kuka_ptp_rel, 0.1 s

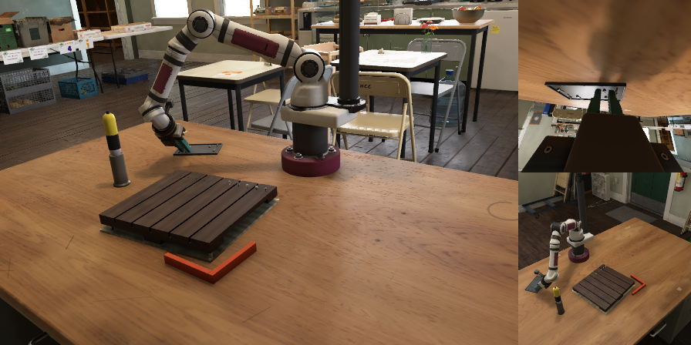R joints 53 59 90 -72 69 -54, 108 -419 19, -65 -26 -72, 38 -93 0, 13. Camera 1049 673 506, -71 -59 -38, -62 78 -7

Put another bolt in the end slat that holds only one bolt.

PTP_REL {A1 -0.02, A2 0.11, A3 -0.06, A4 -0.05, A5 0.04, A6 0.07}
